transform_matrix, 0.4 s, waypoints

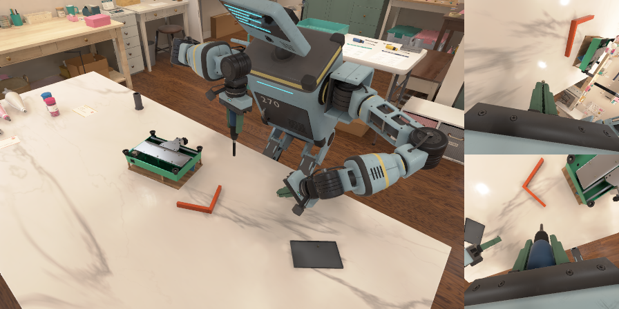R 453 35 280, 1 0 -100, -17 -99 0, 34. L 452 243 104, -10 -72 -68, 7 -69 72, 2. Base. Camera 1126 597 827, -61 -52 -60, -65 76 1
right matrix: 0.985 -0.171 0.010 0.453 -0.171 -0.985 0.000 0.035 0.010 -0.002 -1.000 0.280; gripper: 0.034
left matrix: 0.993 0.071 -0.095 0.452 -0.020 -0.691 -0.723 0.243 -0.117 0.719 -0.685 0.104; gripper: 0.002
base: 0.000 0.000 0.000

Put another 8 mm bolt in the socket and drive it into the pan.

right matrix: 0.985 -0.171 0.012 0.453 -0.171 -0.985 0.000 0.035 0.012 -0.002 -1.000 0.281; gripper: 0.000
left matrix: 0.920 -0.378 -0.108 0.455 -0.294 -0.478 -0.827 0.201 0.261 0.793 -0.551 0.105; gripper: 0.000
